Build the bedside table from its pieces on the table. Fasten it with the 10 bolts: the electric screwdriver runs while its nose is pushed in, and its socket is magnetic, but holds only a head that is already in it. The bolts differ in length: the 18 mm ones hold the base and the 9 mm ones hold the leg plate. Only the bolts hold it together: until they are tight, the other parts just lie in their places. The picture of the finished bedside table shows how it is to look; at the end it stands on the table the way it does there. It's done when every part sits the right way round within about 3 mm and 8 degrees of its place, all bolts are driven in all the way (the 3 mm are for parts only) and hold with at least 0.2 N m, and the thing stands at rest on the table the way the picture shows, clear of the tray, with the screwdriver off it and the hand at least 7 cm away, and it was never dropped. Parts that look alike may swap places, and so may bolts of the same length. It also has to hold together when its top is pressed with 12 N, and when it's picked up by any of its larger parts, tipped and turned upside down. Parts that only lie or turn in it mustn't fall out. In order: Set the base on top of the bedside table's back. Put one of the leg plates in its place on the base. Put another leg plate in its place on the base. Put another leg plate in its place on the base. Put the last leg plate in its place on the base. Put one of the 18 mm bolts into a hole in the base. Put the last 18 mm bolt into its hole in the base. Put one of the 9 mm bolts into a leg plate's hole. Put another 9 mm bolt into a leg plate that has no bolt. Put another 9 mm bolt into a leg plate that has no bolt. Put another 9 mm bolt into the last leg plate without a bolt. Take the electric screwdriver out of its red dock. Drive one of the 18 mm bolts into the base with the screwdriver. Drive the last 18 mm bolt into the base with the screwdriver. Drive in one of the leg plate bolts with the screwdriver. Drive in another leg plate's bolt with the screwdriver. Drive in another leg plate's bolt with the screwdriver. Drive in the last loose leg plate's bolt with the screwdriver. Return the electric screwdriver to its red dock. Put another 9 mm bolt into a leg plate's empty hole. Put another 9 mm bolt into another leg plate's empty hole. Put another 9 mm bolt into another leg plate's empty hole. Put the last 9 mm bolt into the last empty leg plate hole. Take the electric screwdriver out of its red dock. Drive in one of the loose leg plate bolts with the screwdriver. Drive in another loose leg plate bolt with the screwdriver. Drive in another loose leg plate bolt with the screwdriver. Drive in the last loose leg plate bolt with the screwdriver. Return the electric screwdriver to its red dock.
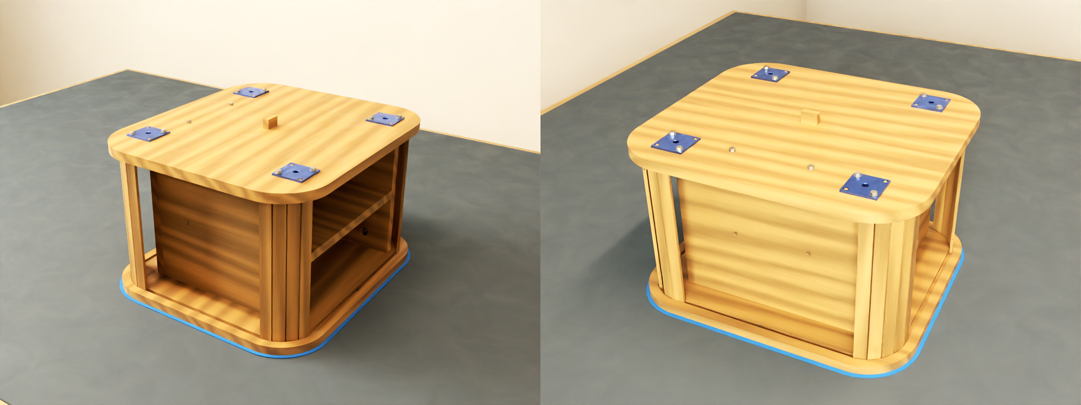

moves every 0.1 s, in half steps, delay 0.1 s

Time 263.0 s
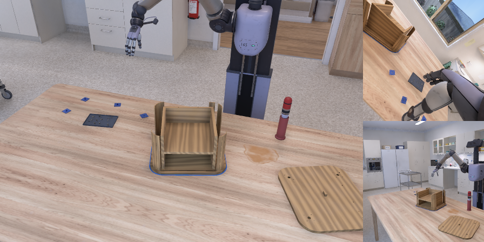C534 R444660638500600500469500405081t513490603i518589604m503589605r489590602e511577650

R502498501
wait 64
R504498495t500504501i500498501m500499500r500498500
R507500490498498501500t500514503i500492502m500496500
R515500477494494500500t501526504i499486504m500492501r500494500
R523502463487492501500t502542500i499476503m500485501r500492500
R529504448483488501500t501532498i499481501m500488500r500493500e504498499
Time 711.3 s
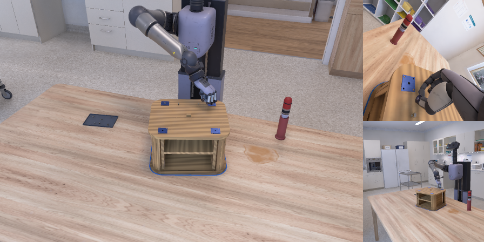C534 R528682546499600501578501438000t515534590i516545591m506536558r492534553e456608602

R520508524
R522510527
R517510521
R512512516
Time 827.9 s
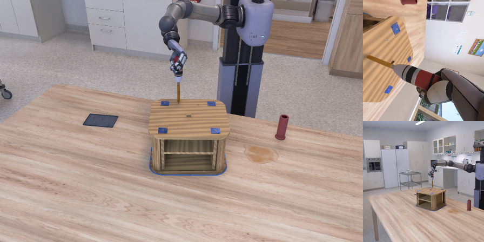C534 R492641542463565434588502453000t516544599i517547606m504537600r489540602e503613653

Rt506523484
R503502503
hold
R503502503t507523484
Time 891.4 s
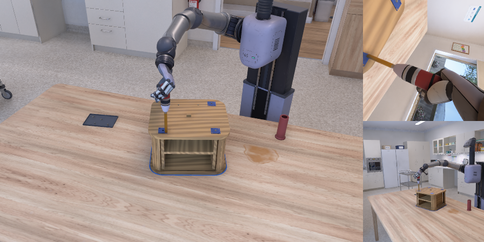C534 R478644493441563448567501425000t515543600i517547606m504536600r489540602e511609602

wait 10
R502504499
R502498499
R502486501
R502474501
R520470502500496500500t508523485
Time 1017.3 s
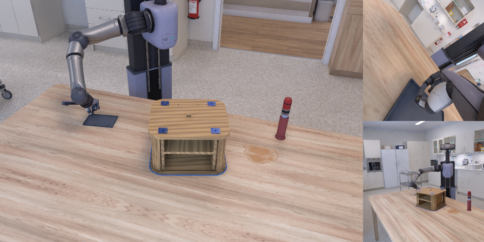C534 R393725594503600509520490597000t515534590i516545591m506537557r491534551e380644628

Rr500500501
Rm500500501
hold
hold
Rr500500501
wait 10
R506492500499502502500
R514484496499506502500
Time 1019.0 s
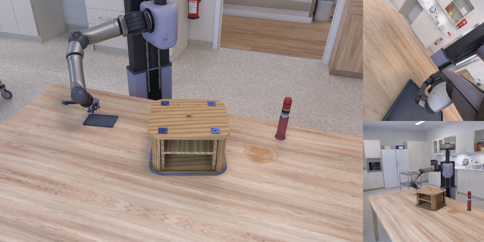C534 R393724594503600509521490597000t515534590i516545591m506537558r491534552e380644628

R534466489499514502500
R555448480499524502500e498506508
R576430474501532502500
R590418469499538502500
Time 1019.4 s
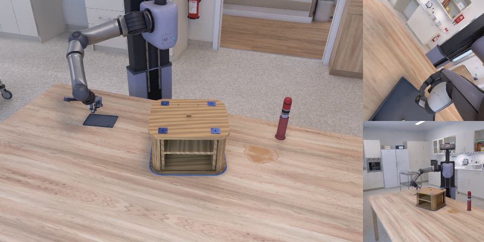C534 R401716591502600509533491594000t515534590i516545591m506537558r491534552e379645629

R598412467499542502500
R603408467499544502500
R603406465499544502500
R600402462499544502500
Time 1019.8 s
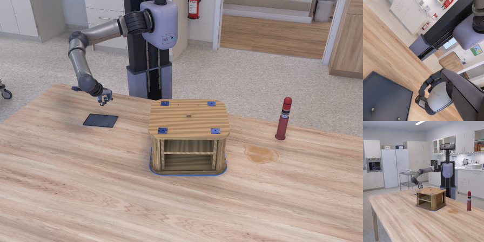C534 R415704586503600507552492585000t515534590i516545591m506537558r491534552e380644628

R600404462500544500500
R601406464500544500500
R606414463500546500500
R612424463499548502500
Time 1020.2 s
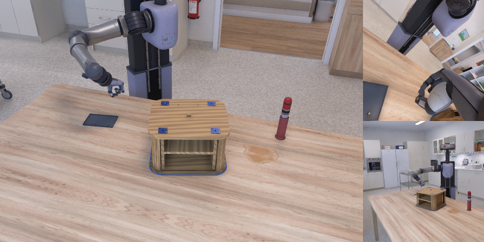C534 R431689580503600506571493570000t515534590i516545591m506537558r491534552e381642624

R619442461499552502500
R626460458499554502500
R630478458499556502500
R633490456499558502500
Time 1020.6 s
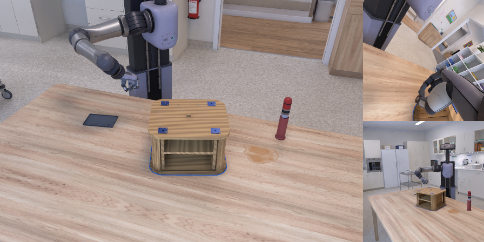C534 R450682573503600505588495548000t515534590i516545591m506537558r491534552e385636616

R635496457499560502500
R637500455498560501500
R638500453498558501500
R636500451498558501500
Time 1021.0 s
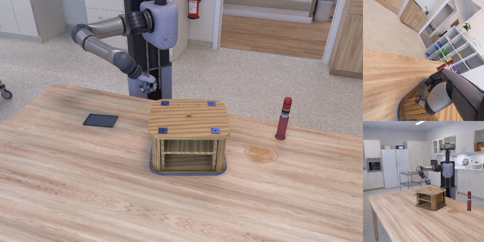C534 R474681565502600504599497514000t515534590i516545591m506537558r491534552e393628607

R634500450498558501500
R632500450497558503500
R632502450497558503500
R635502448497558503500
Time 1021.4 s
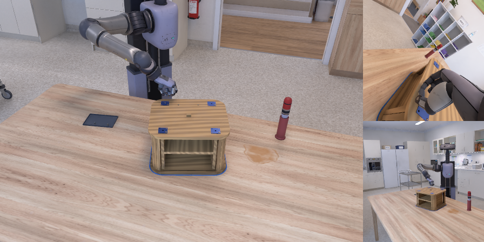C534 R492681558501600503599499487000t515534590i516545591m506537558r491534552e407618596

R637502449496560501500
R636500451496558501500
R631498456495556503500i500499500e664438486
R622498457495552503500
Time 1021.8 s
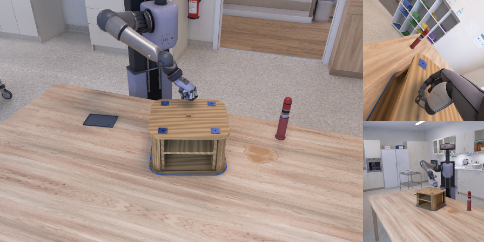C534 R513682551500600502590501456000t515534590i516545591m506537558r491534552e431606591

R601500466495544503500
R576498474496532501500
R549498482496520501500
hold
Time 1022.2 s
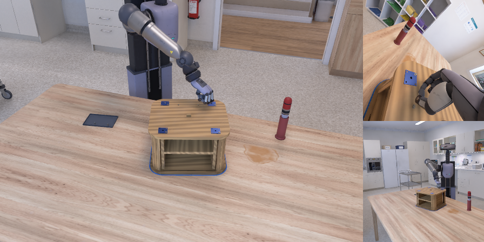C534 R526682546499600501579501439000t515534590i516545591m506537558r491534552e450603592

hold
hold
hold
hold
hold
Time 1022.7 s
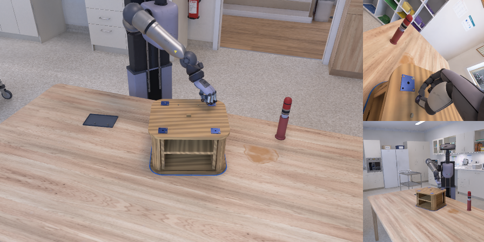C534 R528682545499600500578501438000t515534590i516545591m506537558r491534552e452602592

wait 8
R503498505
R506500508
R511502513
R517504521
R522506527
